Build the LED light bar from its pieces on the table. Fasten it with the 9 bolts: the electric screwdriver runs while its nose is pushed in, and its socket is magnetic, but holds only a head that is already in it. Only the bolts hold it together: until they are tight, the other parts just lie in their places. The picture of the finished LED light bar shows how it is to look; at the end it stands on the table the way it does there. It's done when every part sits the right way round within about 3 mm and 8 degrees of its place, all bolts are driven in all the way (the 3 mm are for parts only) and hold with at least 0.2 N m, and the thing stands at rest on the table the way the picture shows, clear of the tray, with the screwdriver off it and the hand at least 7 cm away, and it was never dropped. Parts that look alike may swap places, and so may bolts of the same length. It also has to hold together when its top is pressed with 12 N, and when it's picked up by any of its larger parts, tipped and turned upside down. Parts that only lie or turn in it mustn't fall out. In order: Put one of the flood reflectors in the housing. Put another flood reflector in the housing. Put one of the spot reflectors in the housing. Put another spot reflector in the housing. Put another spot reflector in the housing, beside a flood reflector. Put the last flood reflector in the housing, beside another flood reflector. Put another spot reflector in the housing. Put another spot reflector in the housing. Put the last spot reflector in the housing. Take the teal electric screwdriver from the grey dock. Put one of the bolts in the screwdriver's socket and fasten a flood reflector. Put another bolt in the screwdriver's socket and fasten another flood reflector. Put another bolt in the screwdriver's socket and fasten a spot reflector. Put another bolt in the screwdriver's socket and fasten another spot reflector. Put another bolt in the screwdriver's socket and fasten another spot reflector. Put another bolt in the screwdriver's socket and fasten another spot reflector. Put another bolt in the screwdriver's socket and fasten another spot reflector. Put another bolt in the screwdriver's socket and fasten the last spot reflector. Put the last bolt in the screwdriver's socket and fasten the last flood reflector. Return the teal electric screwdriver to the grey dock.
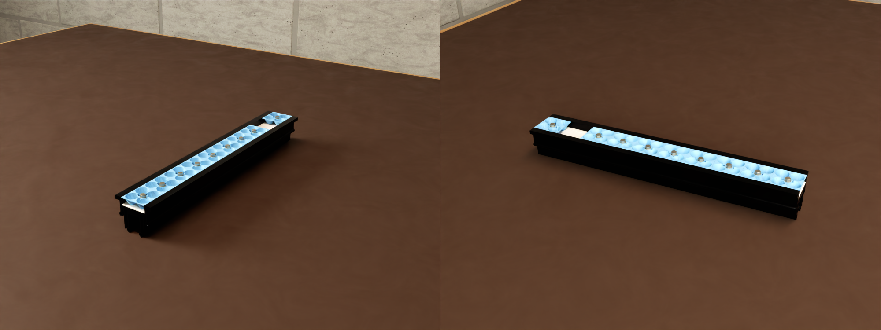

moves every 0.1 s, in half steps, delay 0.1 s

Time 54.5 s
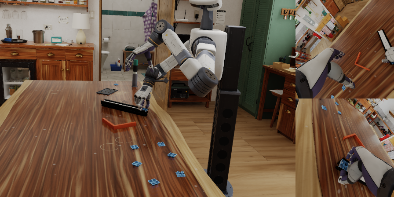C516 R502634660501600500450500413026t516519607i516576607m506544573r490541565l479539559e524599763 L495566611500600500600500491096t515512623i521394624m504394625r487393622l472396602e561567556

Rm500500501l500500501
hold
R500498500
R500492500
R500484500
R499478498
R499472498
R500470500
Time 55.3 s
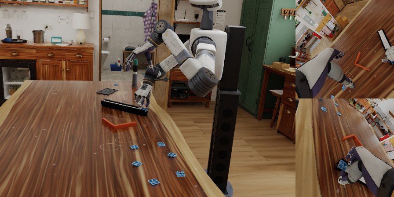C516 R502631660501600500450500413026t516518607i516575607m506544574r490541566l479539560e522598762 L495566611500600500600500491096t515512623i521394624m504394625r487393622l472396602e561567556

R500478500
R500490500
hold
hold
hold
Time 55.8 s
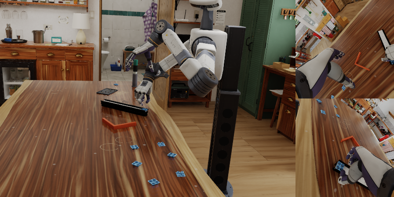C516 R502627660501600500450500413026t516518607i516575607m506544574r490541566l479539560e521597762 L495566611500600500600500491096t515512623i521394624m504394625r487393622l472396602e561567556

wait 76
R497498510
R495494523
R488488548500504500500
R482480574500506500500
R477482592500508500500
R477490602500508500500
